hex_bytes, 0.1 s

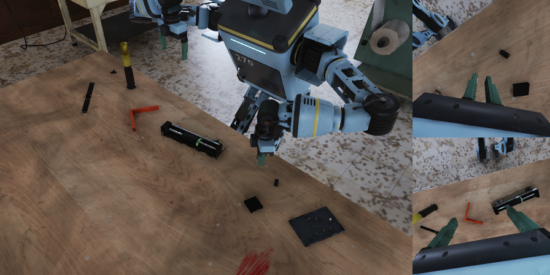R -122 574 1098, 0 100 0, 72 0 -70, 110. L 198 807 748, 0 100 1, 4 1 -100, 18. Base. Camera 879, 0 68 73, 100 -1 0

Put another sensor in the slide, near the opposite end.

8008008008008008000008C089582D7F8800927D64800800800
